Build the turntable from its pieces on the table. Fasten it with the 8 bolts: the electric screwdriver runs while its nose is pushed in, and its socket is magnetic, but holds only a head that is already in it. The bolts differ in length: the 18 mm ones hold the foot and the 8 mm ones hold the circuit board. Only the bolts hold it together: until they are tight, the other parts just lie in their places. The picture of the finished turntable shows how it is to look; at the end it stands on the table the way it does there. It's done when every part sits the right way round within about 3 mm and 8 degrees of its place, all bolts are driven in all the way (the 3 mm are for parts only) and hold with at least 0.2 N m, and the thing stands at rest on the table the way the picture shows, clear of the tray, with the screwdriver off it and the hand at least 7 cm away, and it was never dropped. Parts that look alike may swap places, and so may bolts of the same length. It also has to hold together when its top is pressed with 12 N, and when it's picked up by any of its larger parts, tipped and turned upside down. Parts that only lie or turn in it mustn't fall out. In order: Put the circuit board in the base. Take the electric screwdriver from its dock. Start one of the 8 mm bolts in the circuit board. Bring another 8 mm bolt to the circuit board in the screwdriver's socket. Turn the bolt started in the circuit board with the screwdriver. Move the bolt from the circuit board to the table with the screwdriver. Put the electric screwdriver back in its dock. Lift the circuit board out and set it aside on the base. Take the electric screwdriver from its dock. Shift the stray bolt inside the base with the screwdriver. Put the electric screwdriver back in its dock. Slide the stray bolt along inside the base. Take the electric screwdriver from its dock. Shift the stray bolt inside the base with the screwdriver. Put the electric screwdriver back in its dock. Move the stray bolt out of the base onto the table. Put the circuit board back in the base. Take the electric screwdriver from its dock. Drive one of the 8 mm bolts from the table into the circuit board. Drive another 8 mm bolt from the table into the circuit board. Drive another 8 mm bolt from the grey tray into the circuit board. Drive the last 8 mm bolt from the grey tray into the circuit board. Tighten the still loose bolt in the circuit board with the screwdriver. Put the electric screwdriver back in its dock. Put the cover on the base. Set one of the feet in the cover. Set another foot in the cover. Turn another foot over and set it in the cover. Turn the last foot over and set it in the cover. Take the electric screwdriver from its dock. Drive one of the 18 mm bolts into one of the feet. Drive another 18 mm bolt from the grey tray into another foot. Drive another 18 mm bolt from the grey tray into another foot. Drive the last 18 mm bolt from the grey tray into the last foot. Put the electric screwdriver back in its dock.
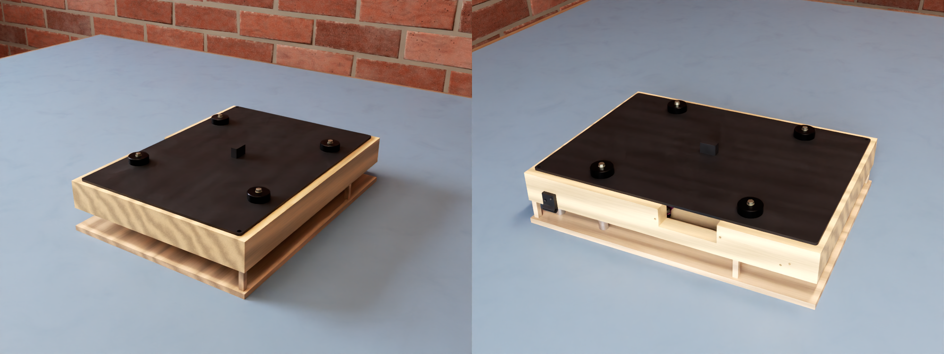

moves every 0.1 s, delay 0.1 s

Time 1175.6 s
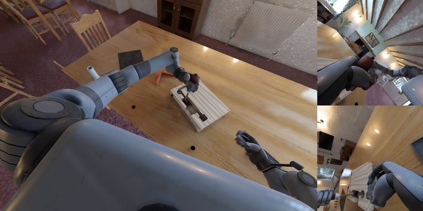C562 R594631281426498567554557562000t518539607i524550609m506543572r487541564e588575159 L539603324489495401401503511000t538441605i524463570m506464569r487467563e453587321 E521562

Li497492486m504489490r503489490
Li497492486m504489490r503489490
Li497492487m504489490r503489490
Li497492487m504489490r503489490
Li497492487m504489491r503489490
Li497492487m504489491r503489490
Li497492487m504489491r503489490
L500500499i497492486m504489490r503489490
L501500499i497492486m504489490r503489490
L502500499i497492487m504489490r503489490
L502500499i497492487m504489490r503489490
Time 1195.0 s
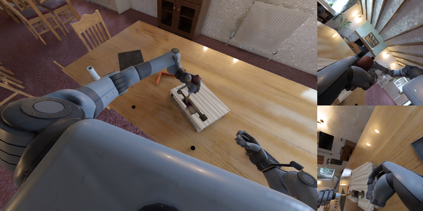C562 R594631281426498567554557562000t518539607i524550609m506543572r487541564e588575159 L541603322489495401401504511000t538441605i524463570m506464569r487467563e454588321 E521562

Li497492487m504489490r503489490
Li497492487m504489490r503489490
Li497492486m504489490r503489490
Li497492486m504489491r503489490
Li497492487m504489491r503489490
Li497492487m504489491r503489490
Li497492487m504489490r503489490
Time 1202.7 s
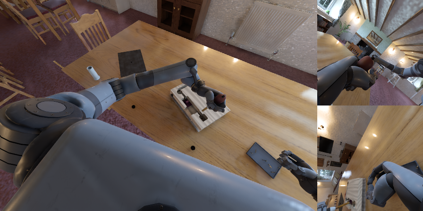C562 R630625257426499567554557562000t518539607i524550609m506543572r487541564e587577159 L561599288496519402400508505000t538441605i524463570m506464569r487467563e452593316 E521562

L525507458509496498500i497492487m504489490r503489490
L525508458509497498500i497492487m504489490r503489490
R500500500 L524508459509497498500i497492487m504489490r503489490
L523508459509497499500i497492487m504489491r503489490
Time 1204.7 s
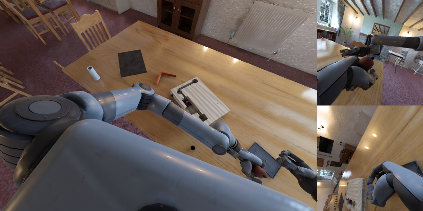C562 R630626257426499567554557562000t518539607i524550609m506543572r487541564e587577159 L592628234510553416401514497000t538441605i524463570m506464569r487467563e482592308 E521562

Li497492487m504489490r503489490
L500500501i497492487m504489490r503489490
Li497492486m504489491r503489490
Li497492486m504489491r503489490
Li497492487m504489491r503489490
Li497492487m504489490r503489490
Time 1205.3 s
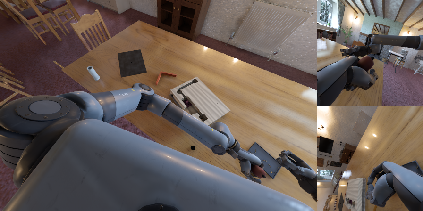C562 R630626257426498567554557562000t518539607i524550609m506543572r487541564e587577159 L592628234510553416401514497000t538441605i524463570m506464569r487467563e482592308 E521562

Li497492487m504489490r503489490
Li497492486m504489490r503489490
Li497492486m504489491r503489490
Li497492487m504489491r503489490
Li497492487m504489491r503489490
Li497492487m504489491r503489490
Li497492486m504489490r503489490
Li497492486m504489490r503489490
Li497492487m504489490r503489490
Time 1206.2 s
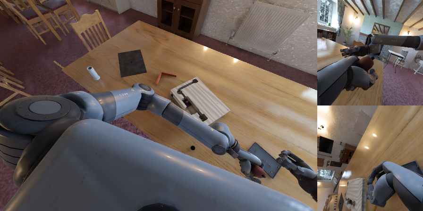C562 R630626257426499567554557562000t518539607i524550609m506543572r487541564e587577159 L592628234510553416401514497000t538441605i524463570m506464569r487467563e482592308 E521562

Li497492487m504489491r503489490
Li497492487m504489491r503489490
Li497492486m504489491r503489490
Li497492486m504489490r503489490
Li497492486m504489490r503489490
Li497492487m504489491r503489490
Li497492487m504489491r503489490
Li497492487m504489491r503489490
Li497492486m504489490r503489490
Li497492486m504489490r503489490
Li497492487m504489490r503489490
Li497492487m504489491r503489490
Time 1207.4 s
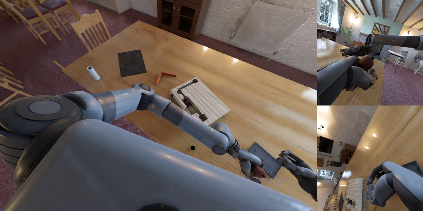C562 R630626257426498567554557562000t518539607i524550609m506543572r487541564e587577159 L592628234510553416401514497000t538441605i524463570m506464569r487467563e482592308 E521562

Li497492487m504489491r503489490
Li497492486m504489491r503489490
Li497492486m504489491r503489490
Li497492487m504489490r503489490
Li497492487m504489490r503489490
Li497492487m504489490r503489490
Li497492486m504489491r503489490
Li497492486m504489491r503489490
Li497492487m504489491r503489490
Li497492487m504489491r503489490
Li497492487m504489490r503489490
Li497492486m504489490r503489490
Li497492486m504489490r503489490
Li497492487m504489491r503489490
Li497492487m504489491r503489490
Li497492487m504489491r503489490
Li497492486m504489490r503489490
Li497492486m504489490r503489490
Li497492487m504489490r503489490
Li497492487m504489491r503489490
Li497492487m504489491r503489490
Li497492486m504489491r503489490
Li497492486m504489491r503489490
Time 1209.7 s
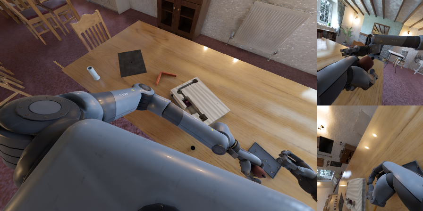C562 R630626257426498567554557562000t518539607i524550609m506543572r487541564e587577159 L592628234510553416401514497000t538441605i524463570m506464569r487467563e482592308 E521562

Li497492487m504489490r503489490
Li497492487m504489490r503489490
Li497492487m504489490r503489490
Li497492486m504489491r503489490
Li497492486m504489491r503489490
Li497492487m504489491r503489490
Li497492487m504489491r503489490
Li497492487m504489490r503489490
L500500501i497492486m504489490r503489490
L500502501i497492486m504489490r503489490
L499504501i497492487m504489491r503489490
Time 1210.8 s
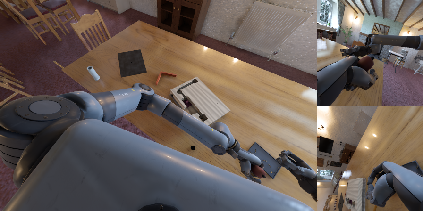C562 R630626257426499567554557562000t518539607i524550609m506543572r487541564e587577159 L592629234510553416401514497000t538441605i524463570m506464569r487467563e482592308 E521562

L499505501i497492487m504489491r503489490e502499501
L500504501i497492487m504489491r503489490
Li497492486m504489490r503489490
Li497492486m504489490r503489490
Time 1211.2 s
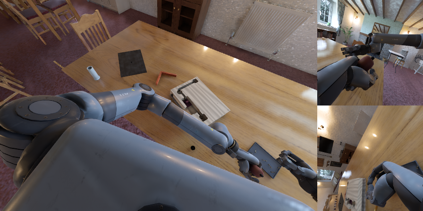C562 R630625257426499567554557562000t518539607i524550609m506543572r487541564e587577159 L592630234510553416401514497000t538441605i524463570m506464569r487467563e482592308 E521562

Li497492487m504489490r503489490
Li497492487m504489491r503489490
Li497492487m504489491r503489490
Li497492486m504489491r503489490
L500500500i497492486m504489491r503489490
Li497492486m504489490r503489490
L500500501i497492487m504489490r503489490
L500500501i497492487m504489490r503489490
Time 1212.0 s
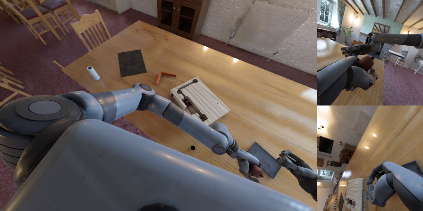C562 R630625257426499567554557562000t518539607i524550609m506543572r487541564e587577159 L592631234510553416401514497000t538441605i524463570m506464569r487467563e482592308 E521562

Li497492487m504489491r503489490
Li497492486m504489491r503489490
Li497492486m504489491r503489490
Li497492487m504489490r503489490
Li497492487m504489490r503489490
Li497492487m504489490r503489490
L500500500i497492486m504489491r503489490
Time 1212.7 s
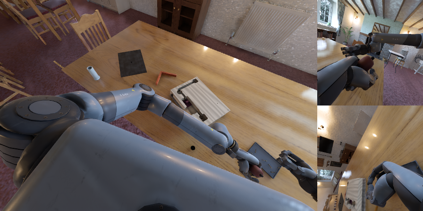C562 R630625257426499567554557562000t518539607i524550609m506543572r487541564e587577159 L592631234510553416401514497000t538441605i524463570m506464569r487467563e482592308 E521562

Li497492486m504489491r503489490
Li497492487m504489491r503489490
Li497492487m504489491r503489490
Li497492487m504489490r503489490
Li497492486m504489490r503489490
Li497492486m504489490r503489490
Li497492487m504489491r503489490
Li497492487m504489491r503489490
Li497492487m504489491r503489490
L500500500i497492486m504489490r503489490
Li497492486m504489490r503489490
L500500499i497492487m504489490r503489490
Li497492487m504489491r503489490
L499500499i497492487m504489491r503489490
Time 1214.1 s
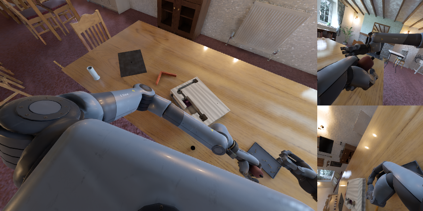C562 R630625257426499567554557562000t518539607i524550609m506543572r487541564e587577159 L592631234510553416401514497000t538441605i524463570m506464569r487467563e482592308 E521562

L499500499i497492486m504489491r503489490
L500501499i497492486m504489491r503489490
Li497492486m504489490r503489490
Li497492486m504489490r503489490
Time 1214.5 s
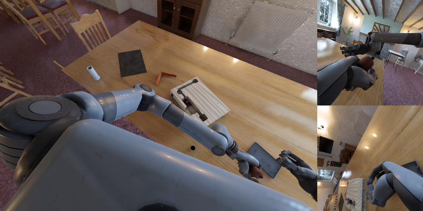C562 R630625257426499567554557562000t518539607i524550609m506543572r487541564e587577159 L592631233510554416401514497000t538441605i524463570m506464569r488467563e483592308 E521562

Li497492487m504489491r503489490
Li497492487m504489491r503489490
Li497492487m504489491r503489490
Li497492486m504489491r503489490
Li497492486m504489491r503489490
Li497492486m504489490r503489490
Li497492487m504489490r503489490
Li497492487m504489490r503489490
Li497492487m504489491r503489490
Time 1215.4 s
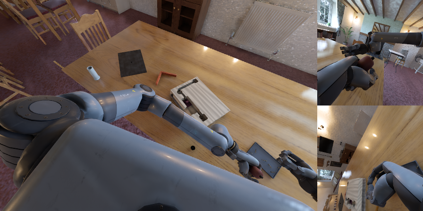C562 R630625257426499567554557562000t518539607i524550609m506543572r487541564e587577159 L592632233510554417401514497000t538441605i524463570m506464569r487467563e483592308 E521562

Li497492486m504489491r503489490
Li497492486m504489491r503489490
Li497492486m504489491r503489490
Li497492487m504489491r503489490
Li497492487m504489491r503489490
Li497492486m504489490r503489490
Li497492486m504489490r503489490
Li497492486m504489490r503489490
Li497492487m504489491r503489490
Li497492487m504489491r503489490
Li497492487m504489491r503489490
Li497492486m504489491r503489490
Li497492486m504489491r503489490
Li497492486m504489491r503489490
Li497492487m504489490r503489490
Li497492487m504489490r503489490
Li497492486m504489491r503489490
Li497492486m504489491r503489490
Li497492486m504489491r503489490
Li497492487m504489491r503489490
Li497492487m504489491r503489490
Li497492486m504489490r503489490
Li497492486m504489490r503489490
Li497492486m504489490r503489490
Li497492487m504489491r503489490
Li497492487m504489491r503489490
Li497492487m504489491r503489490
Li497492486m504489491r503489490
Li497492486m504489491r503489490
Li497492486m504489491r503489490
Li497492487m504489490r503489490
Li497492487m504489490r503489490
Li497492487m504489491r503489490
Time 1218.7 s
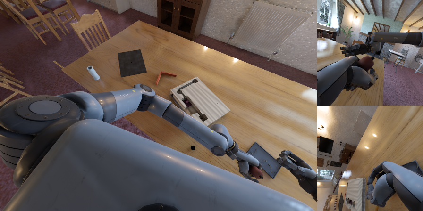C562 R630625257426499567554557562000t518539607i524550609m506543572r487541564e587577159 L592632233510554417401514497000t538441605i524463570m506464569r488467563e483592308 E521562

Li497492486m504489491r503489490
Li497492486m504489491r503489490
Li497492486m504489491r503489490
Li497492487m504489491r503489490
Li497492487m504489490r503489490
Li497492486m504489490r503489490
Li497492486m504489490r503489490
Li497492487m504489491r503489491
Li497492487m504489491r503489491
Li497492487m504489491r503489491
Li497492486m504489491r503489490
Li497492486m504489490r503489490
L499499499i497492486m504489490r503489490
Li497492486m504489490r503489490
L500499498i497492487m504489491r503489490
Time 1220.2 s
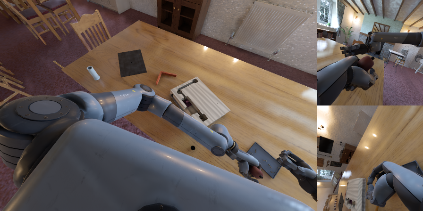C562 R630625257426499567554557562000t518539607i524550609m506543572r487541564e587577159 L592632233510554416401514497000t538441605i524463570m506464569r487467563e482592307 E521562

L500499498i497492487m504489491r503489490
Li497492486m504489491r503489490
L500500498i497492486m504489491r503489490
L500500498i497492486m504489491r503489490
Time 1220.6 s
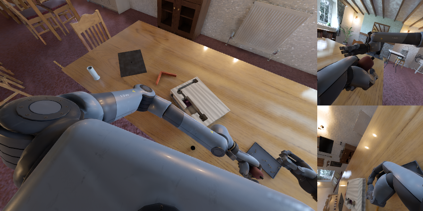C562 R630625257426499567554557562000t518539607i524550609m506543572r487541564e587577159 L592632233510554416401514497000t538441605i524463570m506464569r488467563e483593307 E521562

L500500498i497492487m504489491r503489491
Li497492487m504489490r503489491
Li497492486m504489490r503489491
L499499499i497492486m504489490r503489491
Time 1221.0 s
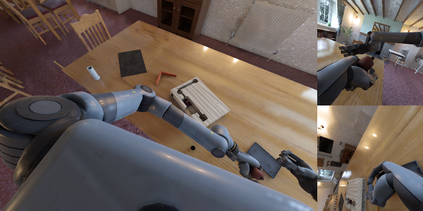C562 R630625257426499567554557562000t518539607i524550609m506543572r487541564e587577159 L592632232510554417401514497000t538441605i524463570m506464569r488467563e483593307 E521562

Li497492486m504489491r503489491
Li497492486m504489491r503489490
Li497492486m504489491r503489490
Li497492486m504489490r503489490
Li497492486m504489490r503489490
Li497492487m504489490r503489490
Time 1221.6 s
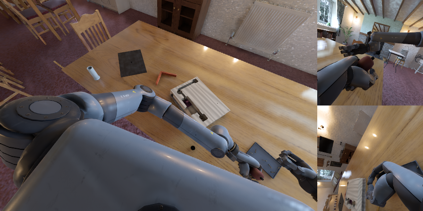C562 R630625257426499567554557562000t518539607i524550609m506543572r487541564e587577159 L592632232510554416401514497000t538441605i524463570m506464569r487467563e483593307 E521562

Li497492487m504489491r503489490
Li497492487m504489491r503489491
Li497492486m504489491r503489491
Li497492486m504489490r503489490
Li497492486m504489490r503489490
Li497492486m504489490r503489490
Li497492487m504489491r503489490
Li497492487m504489491r503489490
Li497492486m504489491r503489490
Li497492486m504489490r503489490
Li497492486m504489490r503489490
Li497492486m504489490r503489490
Li497492487m504489491r503489491
Li497492487m504489491r503489491
Li497492486m504489491r503489490
Li497492486m504489490r503489490
Li497492486m504489490r503489490
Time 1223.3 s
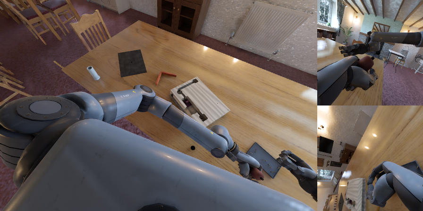C562 R630625257426499567554557562000t518539607i524550609m506543572r487541564e587577159 L592632232510554416401514497000t538441605i524463570m506464569r487467563e483593307 E521562

Li497492486m504489490r503489490
Li497492487m504489491r503489490
Li497492487m504489491r503489490
Li497492486m504489491r503489490
Li497492486m504489490r503489490
Li497492486m504489490r503489490
Li497492486m504489490r503489490
Li497492487m504489491r503489490
Li497492487m504489491r503489490
Li497492486m504489491r503489490
Li497492486m504489491r503489490
Li497492486m504489490r503489490
Li497492486m504489490r503489490
Li497492487m504489490r503489490
Li497492487m504489491r503489491
Li497492487m504489491r503489491
Li497492486m504489491r503489490
Li497492486m504489490r503489490
Li497492486m504489490r503489490
Li497492486m504489490r503489490
Li497492486m504489491r503489490
Li497492487m504489491r503489490
Li497492487m504489491r503489490
Li497492486m504489490r503489490
Li497492486m504489490r503489490
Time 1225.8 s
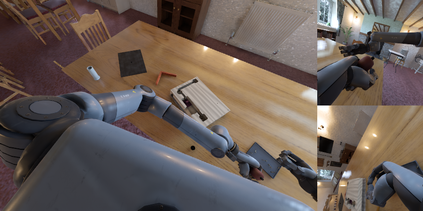C562 R630625257426499567554557562000t518539607i524550609m506543572r487541564e587577159 L592632232510554416401514497000t538441605i524463570m506464569r487467563e483593307 E521562

Li497492486m504489490r503489490
Li497492487m504489491r503489490
Li497492487m504489491r503489490
Li497492486m504489491r503489490
Li497492486m504489490r503489490
Li497492486m504489490r503489490
Li497492486m504489490r503489490
L500500499i497492487m504489491r503489490
Li497492487m504489491r503489490
Li497492486m504489491r503489491
L499500499i497492486m504489491r503489491
L499500498i497492486m504489490r503489491
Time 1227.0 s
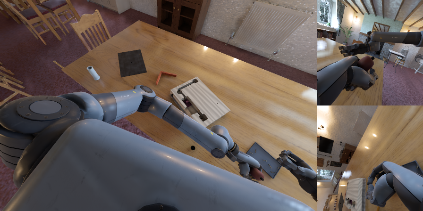C562 R630625257426499567554557562000t518539607i524550609m506543572r487541564e587577159 L592632232510554417401514497000t538441605i524463570m506464569r487467563e483593307 E521562

Li497492486m504489490r503489490
L499500498i497492486m504489490r503489490
Li497492487m504489491r503489490
L499500499i497492487m504489491r503489490
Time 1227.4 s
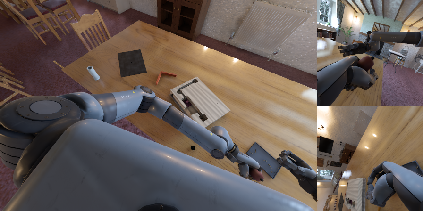C562 R630625257426498567554557562000t518539607i524550609m506543572r487541564e587577159 L592632231510554416401514497000t538441605i524463570m506464569r487467563e483593306 E521562

Li497492486m504489491r503489490
L500500499i497492486m504489490r503489490
Li497492486m504489490r503489490
L500499500i497492486m504489490r503489490
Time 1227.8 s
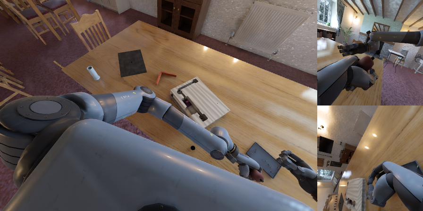C562 R630625257426499567554557562000t518539607i524550609m506543572r487541564e587577159 L592632230510554416401514497000t538441605i524463570m506464569r487467563e483594306 E521562

Li497492487m504489491r503489490
Li497492487m504489491r503489490
Li497492486m504489491r503489490
Li497492486m504489490r503489490
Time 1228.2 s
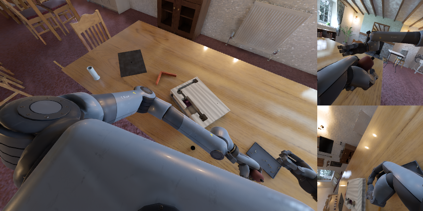C562 R630625257426499567554557562000t518539607i524550609m506543572r487541564e587577159 L592632230510554416401514497000t538441605i524463570m506464569r487467563e483594306 E521562

Li497492486m504489490r503489490
Li497492487m504489490r503489490
Li497492487m504489491r503489490
Li497492486m504489491r503489490
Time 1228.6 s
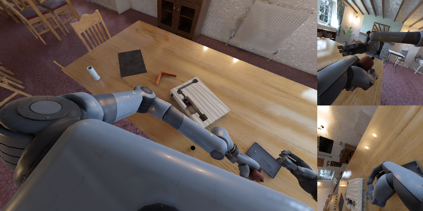C562 R630625257426499567554557562000t518539607i524550609m506543572r487541564e587577159 L592632230510554416401514497000t538441605i524463570m506464569r487467563e483594306 E521562

Li497492486m504489491r503489490
Li497492486m504489490r503489490
Li497492487m504489490r503489490
Li497492487m504489490r503489490
Li497492486m504489490r503489490
Li497492486m504489490r503489490
Li497492486m504489491r503489490
Li497492487m504489491r503489490
Li497492487m504489491r503489490
Li497492486m504489490r503489490
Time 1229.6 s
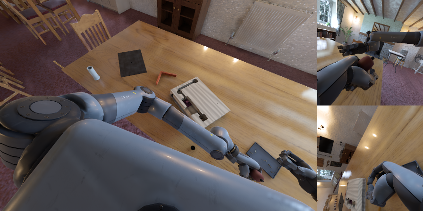C562 R630625257426499567554557562000t518539607i524550609m506543572r487541564e587577159 L592632230510554416401514497000t538441605i524463570m506464569r487467563e483594306 E521562

Li497492486m504489490r503489490
Li497492486m504489490r503489490
Li497492487m504489491r503489490
Li497492487m504489491r503489490
Li497492487m504489491r503489490
Li497492486m504489490r503489490
Li497492486m504489490r503489490
Li497492486m504489490r503489490
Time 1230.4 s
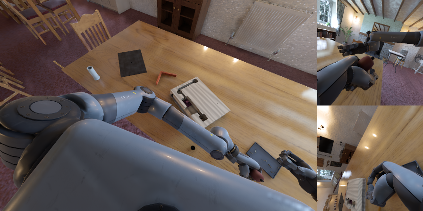C562 R630625257426498567554557562000t518539607i524550609m506543572r487541564e587577159 L592632230510554416401514497000t538441605i524463570m506464569r487467563e483594306 E521562

Li497492487m504489490r503489490
Li497492487m504489491r503489490
Li497492487m504489491r503489490
Li497492486m504489491r503489490
Li497492486m504489490r503489490
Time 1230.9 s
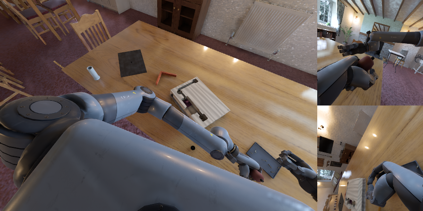C562 R630625257426498567554557562000t518539607i524550609m506543572r487541564e587577159 L592632230510554416401514497000t538441605i524463570m506464569r487467563e483594306 E521562

Li497492486m504489490r503489490
Li497492487m504489490r503489490
Li497492487m504489490r503489490
Li497492486m504489491r503489490
Li497492486m504489491r503489490
Li497492486m504489491r503489490
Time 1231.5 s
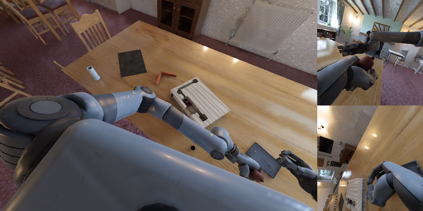C562 R630625257426499567554557562000t518539607i524550609m506543572r487541564e587577159 L592632230510554416401514497000t538441605i524463570m506464569r487467563e483594306 E521562

Li497492487m504489490r503489490
Li497492487m504489490r503489490
Li497492486m504489490r503489490
Li497492486m504489490r503489490
Li497492486m504489491r503489490
Li497492487m504489491r503489490
Li497492487m504489491r503489490
Li497492486m504489490r503489490
Li497492486m504489490r503489490
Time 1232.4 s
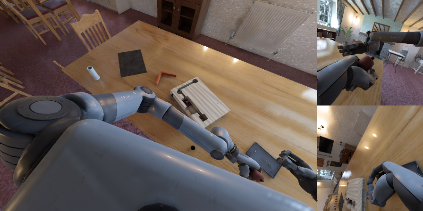C562 R630625257426499567554557562000t518539607i524550609m506543572r487541564e587577159 L592632230510554416401514497000t538441605i524463570m506464569r487467563e483594306 E521562

Li497492486m504489490r503489490
Li497492487m504489490r503489490
Li497492487m504489491r503489490
Li497492487m504489491r503489490
Li497492486m504489491r503489490
Li497492486m504489490r503489490
Li497492486m504489490r503489490
